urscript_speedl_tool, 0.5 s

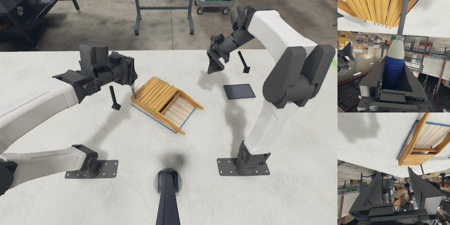R 188 455 540, -62 76 18, -27 1 -96, 70. L -151 439 465, 40 43 81, -90 -1 44, 37. Camera 1392, 0 84 55, 100 0 0

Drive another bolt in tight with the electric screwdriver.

speedl(in_tool([0.000, 0.000, 0.000, 0.00, 0.00, 0.00]), a=5) # right
rq_move(17) # right
speedl(in_tool([-0.006, 0.001, -0.006, 0.00, -0.02, 0.00]), a=5) # left
rq_move(163) # left
